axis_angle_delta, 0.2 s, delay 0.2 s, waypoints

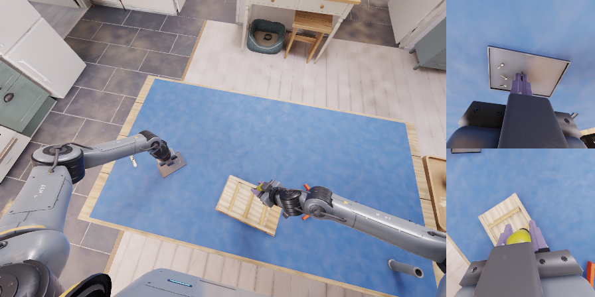R 352 -115 178, 26 43 -87, 84 -54 -1, 36. L 422 357 15, 2 2 -100, -70 71 0, 2. Base. Camera 215 12 933, 35 8 -93, 21 -98 0

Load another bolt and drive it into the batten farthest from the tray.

right position: 0.0 0.0 -0.3; rotation: -0.02 -0.93 -0.38 0.6; gripper: 0.0
left position: 0.0 0.0 -0.2; rotation: 0.27 -0.33 0.90 0.7; gripper: 0.0
base: 0.0 0.1 0.0
